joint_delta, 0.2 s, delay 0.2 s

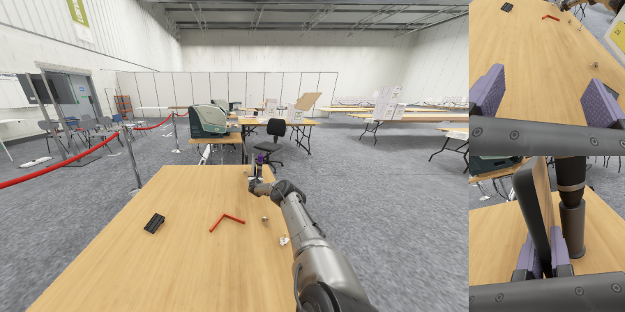R joints 23 89 -75 41 -6 -36 -34, 200 -1042 860, 11 -99 -5, -99 -11 0, 13. L joints 6 56 11 115 141 -79 124, 381 319 979, 0 -100 -9, -100 0 7, 94. Torso joints 196. Base. Head -80 22. Camera 176 -91 1384, 16 -92 -37, -99 -17 0

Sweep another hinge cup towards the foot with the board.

R505497506502485490501487 L501500499500500501500500 B500500500 E500501
